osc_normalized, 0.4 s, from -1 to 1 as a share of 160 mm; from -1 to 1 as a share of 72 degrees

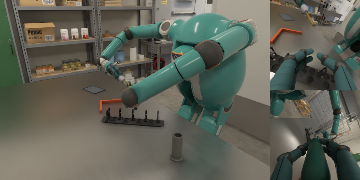R 398 -253 924, -5 98 -22, 45 21 87, 25, tips 0 -22 145, 12 19 146, -12 22 146. L 438 -8 864, -53 -71 -47, -85 48 23, 8, tips 0 13 146, 12 -12 147, -12 -13 147. Base. Camera 889 732 1259, -48 -80 -36, -85 52 -2

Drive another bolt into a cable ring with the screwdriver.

[-0.056, 0.409, 0.143, -0.033, 0.015, 0.174, 0.83, 0.000, 0.000, 0.000, 0.000, 0.000, 0.000, 0.000, 0.000, 0.000, 0.000, 0.000, 0.000, 0.000, 0.000, 0.000, 0.87, 0.000, 0.000, 0.000, 0.000, 0.000, 0.000, 0.000, 0.000, 0.000, 0.000, 0.000, 0.000]
